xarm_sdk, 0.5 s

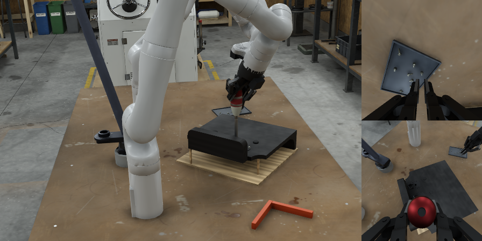R 365 -116 273, -28 50 -82, 88 47 0, 37. L 464 380 46, -25 -21 -95, 64 -77 0, 10. Camera 100 -1606 814, 5 92 -38, 100 -7 -4
right.set_servo_cartesian([365.1, -116.4, 272.8, -179.7, -35.1, 118.1])
right.set_gripper_position(370)
left.set_servo_cartesian([464.3, 380.1, 45.8, 179.7, 18.8, 39.8])
left.set_gripper_position(100)

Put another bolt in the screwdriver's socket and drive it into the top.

right.set_servo_cartesian([365.5, -119.3, 270.5, -179.7, -35.1, 118.1])
right.set_gripper_position(274)
